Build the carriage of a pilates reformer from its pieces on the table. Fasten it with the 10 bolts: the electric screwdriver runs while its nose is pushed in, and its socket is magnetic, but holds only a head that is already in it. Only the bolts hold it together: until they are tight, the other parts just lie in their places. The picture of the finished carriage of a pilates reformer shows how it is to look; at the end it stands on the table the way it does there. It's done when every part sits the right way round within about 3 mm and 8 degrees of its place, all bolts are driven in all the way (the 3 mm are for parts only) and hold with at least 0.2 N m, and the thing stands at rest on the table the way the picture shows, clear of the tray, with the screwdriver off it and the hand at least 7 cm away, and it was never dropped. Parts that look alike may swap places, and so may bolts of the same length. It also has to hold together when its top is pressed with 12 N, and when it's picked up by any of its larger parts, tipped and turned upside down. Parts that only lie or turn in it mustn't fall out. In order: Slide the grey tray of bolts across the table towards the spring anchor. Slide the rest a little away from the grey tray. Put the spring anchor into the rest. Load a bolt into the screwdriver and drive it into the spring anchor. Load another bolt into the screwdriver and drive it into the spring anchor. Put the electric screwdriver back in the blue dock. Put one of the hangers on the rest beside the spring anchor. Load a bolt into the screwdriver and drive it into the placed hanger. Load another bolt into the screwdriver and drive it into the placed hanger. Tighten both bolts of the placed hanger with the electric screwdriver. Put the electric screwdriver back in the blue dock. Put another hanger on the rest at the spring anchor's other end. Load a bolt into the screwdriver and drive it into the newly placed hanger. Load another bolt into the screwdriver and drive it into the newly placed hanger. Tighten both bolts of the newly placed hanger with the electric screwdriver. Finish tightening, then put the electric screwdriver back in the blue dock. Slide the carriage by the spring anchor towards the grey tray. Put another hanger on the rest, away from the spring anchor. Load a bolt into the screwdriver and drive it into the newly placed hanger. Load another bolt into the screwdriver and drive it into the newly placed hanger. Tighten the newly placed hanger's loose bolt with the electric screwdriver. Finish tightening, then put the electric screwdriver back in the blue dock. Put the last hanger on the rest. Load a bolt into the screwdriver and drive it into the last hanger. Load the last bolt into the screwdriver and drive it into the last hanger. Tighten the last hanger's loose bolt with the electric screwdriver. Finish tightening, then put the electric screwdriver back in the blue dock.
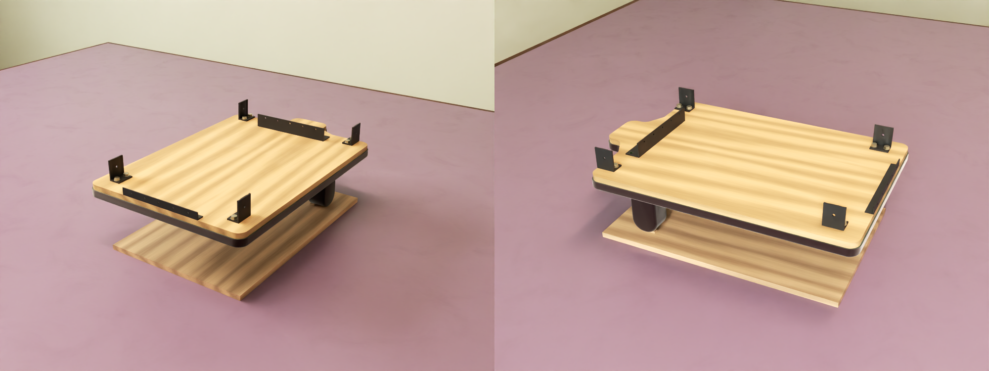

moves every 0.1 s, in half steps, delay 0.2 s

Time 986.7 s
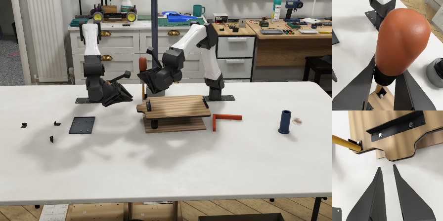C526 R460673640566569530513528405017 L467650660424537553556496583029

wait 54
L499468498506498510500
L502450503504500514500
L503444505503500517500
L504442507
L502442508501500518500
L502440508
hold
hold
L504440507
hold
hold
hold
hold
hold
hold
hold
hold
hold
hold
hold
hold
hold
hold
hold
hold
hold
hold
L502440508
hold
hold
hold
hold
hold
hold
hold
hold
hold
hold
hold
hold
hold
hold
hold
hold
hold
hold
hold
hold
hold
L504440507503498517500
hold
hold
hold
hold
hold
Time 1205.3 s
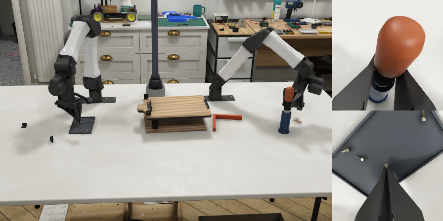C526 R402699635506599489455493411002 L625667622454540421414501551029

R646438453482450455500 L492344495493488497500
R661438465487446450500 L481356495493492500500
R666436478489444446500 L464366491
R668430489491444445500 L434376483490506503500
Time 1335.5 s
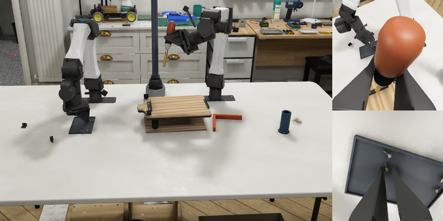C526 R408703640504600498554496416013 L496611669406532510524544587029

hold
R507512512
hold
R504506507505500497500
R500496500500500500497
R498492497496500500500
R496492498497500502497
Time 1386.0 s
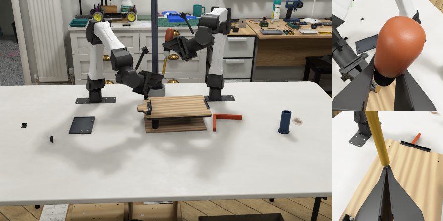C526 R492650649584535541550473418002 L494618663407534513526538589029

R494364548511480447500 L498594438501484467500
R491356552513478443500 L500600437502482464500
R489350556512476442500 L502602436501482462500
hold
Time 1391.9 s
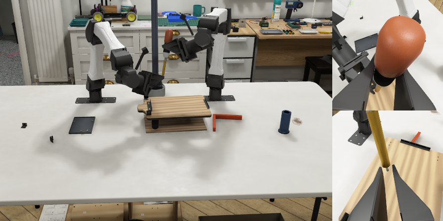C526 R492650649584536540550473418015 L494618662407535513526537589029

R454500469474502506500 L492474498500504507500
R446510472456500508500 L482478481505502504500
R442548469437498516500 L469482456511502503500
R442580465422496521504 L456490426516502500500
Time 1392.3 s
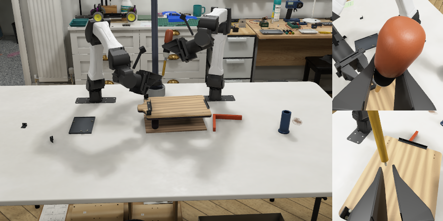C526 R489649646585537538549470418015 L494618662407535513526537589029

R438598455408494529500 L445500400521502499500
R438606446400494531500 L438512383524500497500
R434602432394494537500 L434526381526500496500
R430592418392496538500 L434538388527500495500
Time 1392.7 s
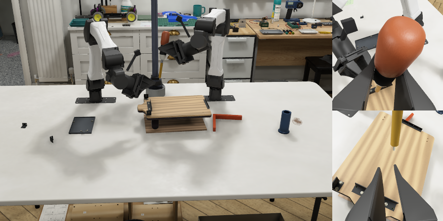C526 R481659641581553525552452429019 L488620651408535516528530591029

R427580408396498541500 L437550398527500495500
R426568407405498540503 L442556411525500495500
R436550415421500535500 L453556428523500496500
R447534429437500528495 L462546448520502498500
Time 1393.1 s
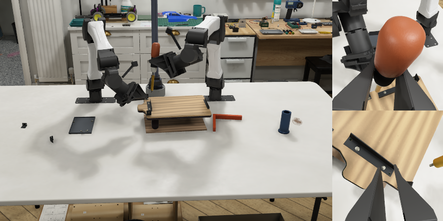C526 R473671634572569504561438450019 L480628636409537520528518594029

R462518448454500520500 L473528467514502501500
L482510481511502503500
R482498478
hold
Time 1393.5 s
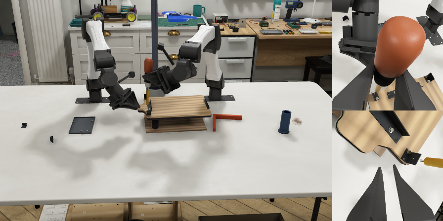C526 R466678625562576483570436469017 L474640625411539524528506596029

hold
hold
hold
hold
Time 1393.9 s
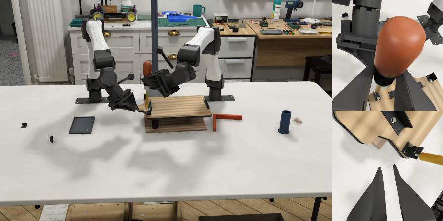C526 R466679623561577480571436472017 L474641625411539524528505596029

hold
hold
hold
hold
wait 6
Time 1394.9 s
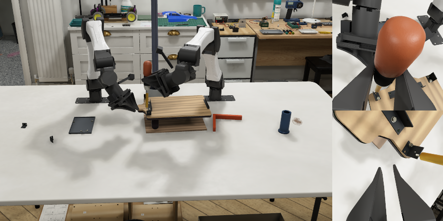C526 R466679623561577480571436472017 L474641625411539524528505596029

hold
hold
hold
hold
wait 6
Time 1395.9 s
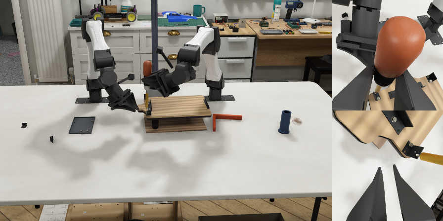C526 R466679623561577480571436472017 L474641625411539524528505596029

hold
hold
hold
hold
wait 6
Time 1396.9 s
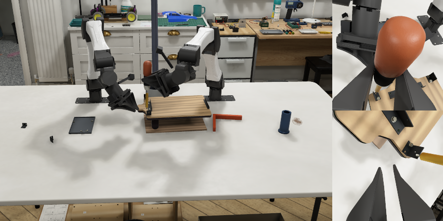C526 R466679623561577480571436472017 L474641625411539524528505596029

hold
hold
hold
hold
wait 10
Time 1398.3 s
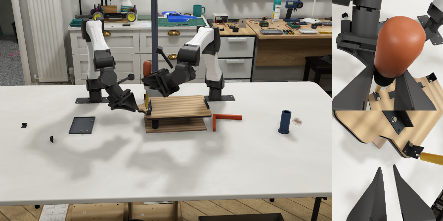C526 R466679623561577480571436472017 L474641625411539524528505596029

hold
hold
hold
hold
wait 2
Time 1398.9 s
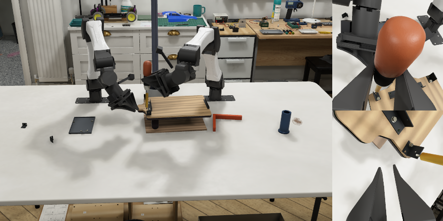C526 R466679623561577480571436472017 L474641625411539524528505596029

hold
hold
hold
hold
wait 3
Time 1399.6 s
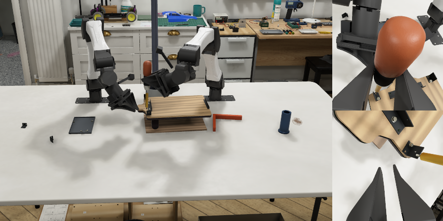C526 R466679623561577480571436472017 L474641625411539524528505596029

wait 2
R494490494496502500500
R500484493508506493500 L496482498501502506500
R506470490521512485500 L498484497
R504448484535520477500 L498484497501500506500
R502428476551528468500
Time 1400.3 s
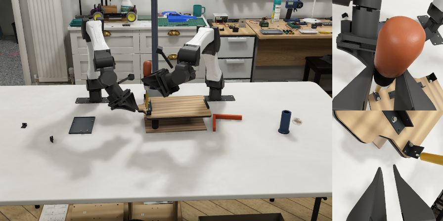C526 R465678623561577480571436470017 L474641625411539524528505596029

R497422472564534462500 L497484495503500505500
R491426473579538460500 L495488496
R487438475588540460500 L493496492505500504500
R485452471595540460500 L492504491507500503500
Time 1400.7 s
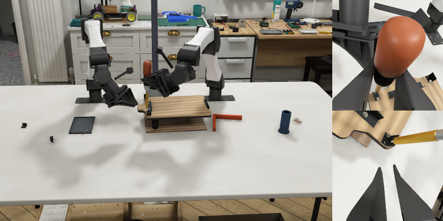C526 R465668617569571485557434450017 L474641624411539524528505596029

R483468468598538461500 L491510489509500504500
R483480464596536462500 L492514486
R482490462591534465500 L493514488509500504500
R483494464579530469500 L493510488
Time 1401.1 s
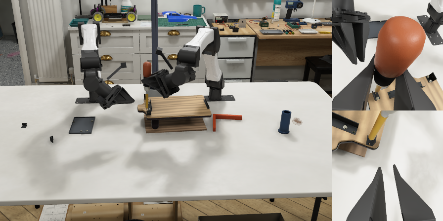C526 R462664611578562497536451420017 L474643624411539525528502596029

R487492470565524476500 L492506491
R491490477549518480500 L493502492
R495488484 L493498492503500505500
L494498494
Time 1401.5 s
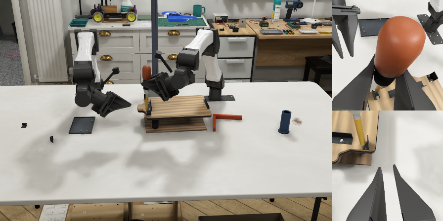C526 R459664607584554505522475406017 L474645623412539525527500596029

hold
hold
hold
hold
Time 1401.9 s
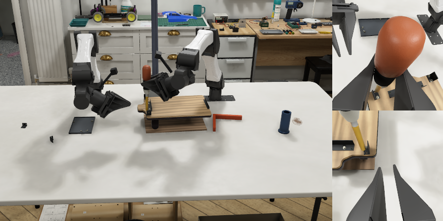C526 R459663607586551507520480404017 L474645623412539525527499596029

hold
hold
hold
hold
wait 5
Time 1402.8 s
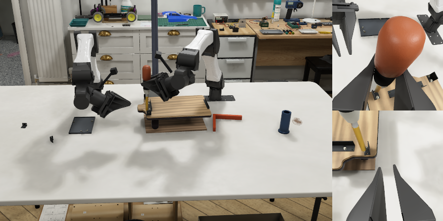C526 R459663607586551507519480404017 L474645623412539525527499596029

hold
hold
hold
hold
hold
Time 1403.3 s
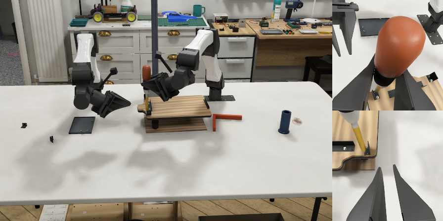C526 R459663607586551507519480404017 L474645623412539525527499596029

hold
hold
hold
hold
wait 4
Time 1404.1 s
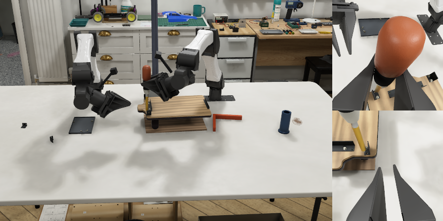C526 R459663607586551507519480404017 L474645623412539525527499596029

hold
hold
hold
hold
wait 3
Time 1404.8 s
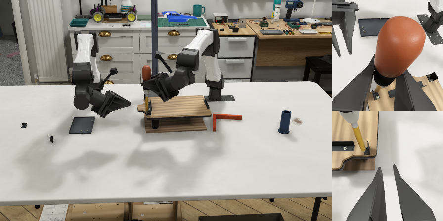C526 R459663607586551507519480404017 L474645623412539525527499596029

hold
hold
hold
hold
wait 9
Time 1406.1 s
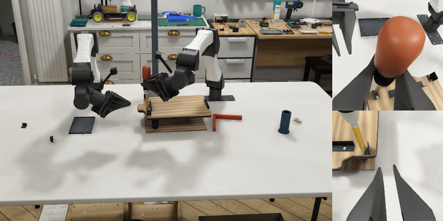C526 R459663607586551507519480404017 L473645623412539525527499596029

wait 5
L495492496500502507500
L496490498495504508500
L498492497493504509500
L498492497491504508500
L497492499489506509500
L497494499
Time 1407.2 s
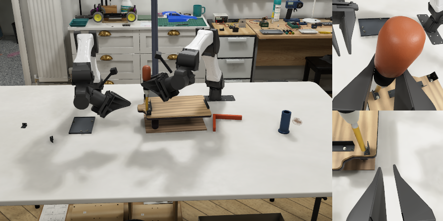C526 R459663607586551507519480404017 L474645623412539525527500596029

L496496498
L496498498494504506500
L495500496
L494502494
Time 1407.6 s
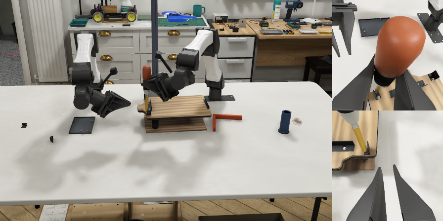C526 R459663607586551507519480404017 L474645623412539525529503596029

hold
hold
hold
hold
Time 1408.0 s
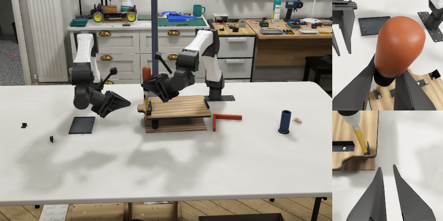C526 R459663607586551507519480404017 L474646623412540525529502596029

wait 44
L496490498500502507500
hold
hold
hold
hold
L496492498
L496496498
L495498496500502504500
L495500496
L494502494
hold
L495498496501502506500
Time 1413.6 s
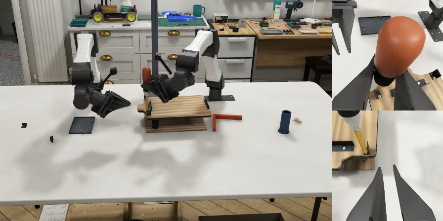C526 R459663606586551506519480404017 L473647623412540526529502596029

hold
hold
hold
hold
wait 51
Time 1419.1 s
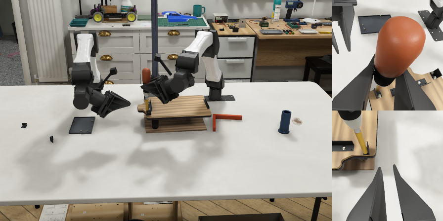C526 R459663606586551506519480404017 L473648623412541526529501596029

hold
hold
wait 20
L497486499
L500460504497502514500
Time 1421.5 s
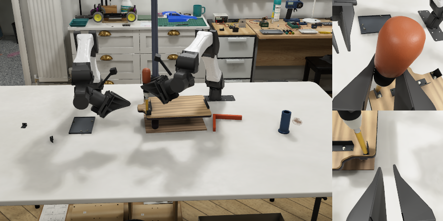C526 R459663606586551506519480404017 L473648623412541526529501596029

L502436511494502517500
L503430512
L501430513
L502430515492504518500
L502428515
L502428515494504517500
L502428515495502519500
L501426513497502518500
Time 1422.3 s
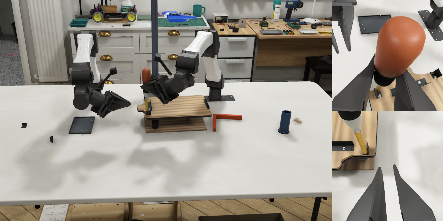C526 R459663606586551506519480404017 L474647623412540526529501596029

hold
L501426513497502518500
hold
hold
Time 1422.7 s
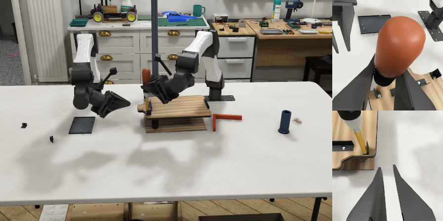C526 R459663606586551506519480404017 L474647623412540526528501596029

hold
hold
hold
hold
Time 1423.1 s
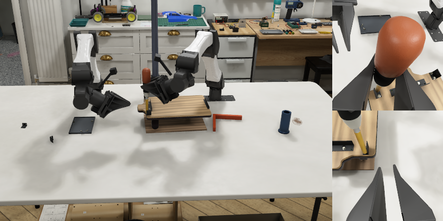C526 R459663606586551506519480404017 L474647623412540526528500596029

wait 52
R502500503502500499500 L501434513497502518500
R509492523489494504500 L499448510499502517500
R515490549474486511500 L500456507500502516500
R516490581459480517500
R518492608442472523500
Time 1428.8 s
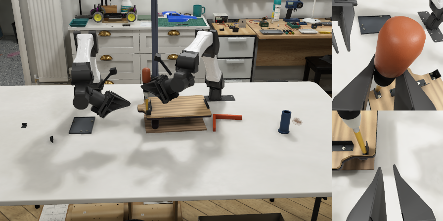C526 R459663606586551506519479404017 L473647623412540526528500596029

R517500623426464528500 L498454508500502516500
R512520614417460533500 L497460507502502515500
R505546590414458535500 L496476500503502512500
R502564555410458537500 L496486498502502511500
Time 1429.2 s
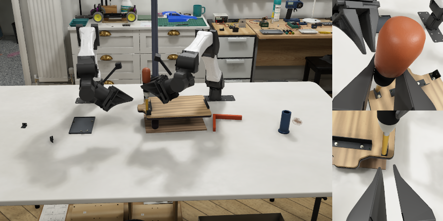C526 R462662620582557507530468410017 L473647622412540526528500596029

R503572512409458538500 L496490498
R508574470409460538500 L495492496503502510500
R514570434412462536500
R516560414421468531500 L495494496
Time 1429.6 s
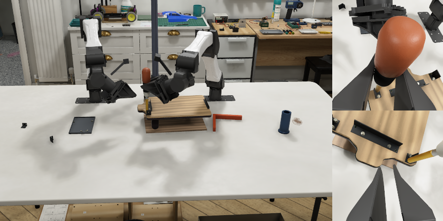C526 R464668634572569500551447433017 L473647622412540526528499596029

R514552417436474526500 L495496496502502508500
R509542429452482521500 L496498493
R507526445 L496498493503502505500
R504510460 L497490495502502508500
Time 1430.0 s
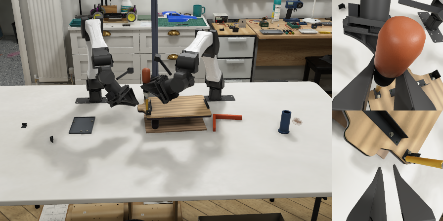C526 R466676628564576487567437462017 L473648622412540526528499596029

L497474499499502510500
L498464504497502511500
L498464504
hold
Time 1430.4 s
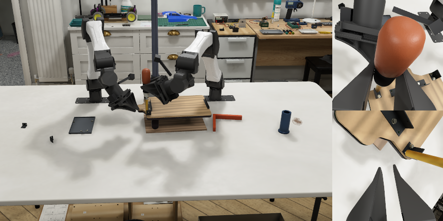C526 R466679624561577481572436471017 L473648622412540526528499596029

hold
hold
hold
hold
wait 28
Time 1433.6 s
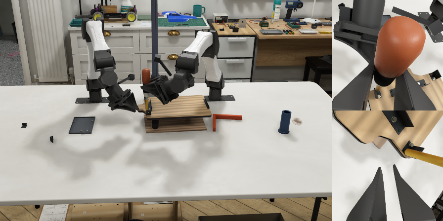C526 R466679624561577481572436472017 L473648622412540526528499596029

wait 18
L498480501499502510500
L498504497502502503500
L499528491504500495500
L501550490507498489500
L502570487509498480500
L502590487511496475500
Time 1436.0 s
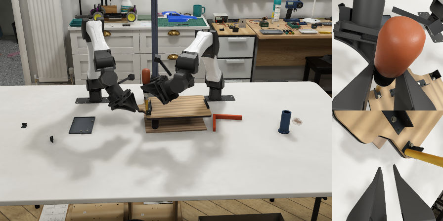C526 R466679624561577481572436472017 L473648622412540526528498596029

L503604486512496470500
L505610488514496469500
L506612487513496467500
hold
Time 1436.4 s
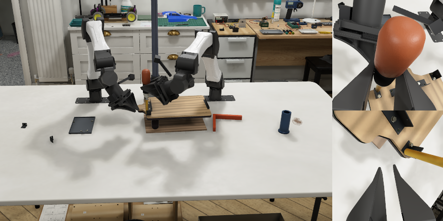C526 R466679624561577481572436472017 L473650622413541526528498596029

L507608489
hold
L507608489
L506608490
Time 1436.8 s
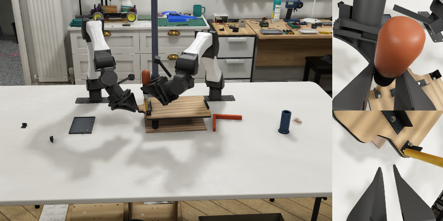C526 R466679624561577481572436472017 L473650622413541526527497596029

L505608488512496470500
hold
L506608487
L506608487512496470500
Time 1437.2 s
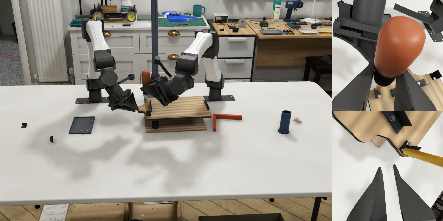C526 R466679624561577481572436472017 L473651622413541526527496596029

hold
hold
L506608490
hold
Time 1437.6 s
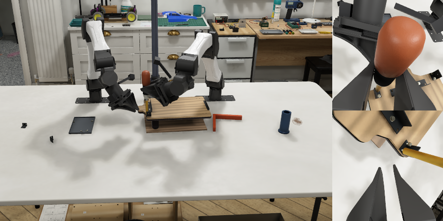C526 R466679623561577481572436472017 L473651621413541527527496596029

hold
hold
hold
hold
